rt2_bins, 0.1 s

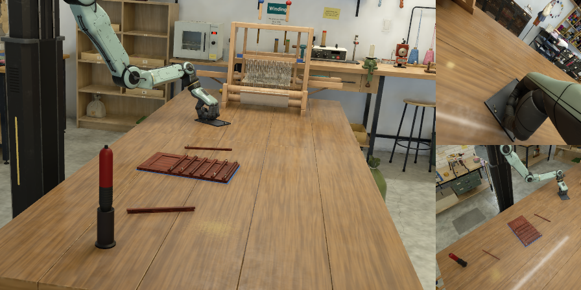R 447 526 -1, -2 1 -100, 100 -9 -2, 0, tips 23 48 126, 25 65 128, 8 52 85, -13 48 75. Base. Camera 1140 -1741 566, -26 93 -28, 96 29 7

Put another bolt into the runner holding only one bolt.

0 128 128 128 128 128 128 255 128 128 128 128 128 128 128 128 127 128 128 128 128 128 128
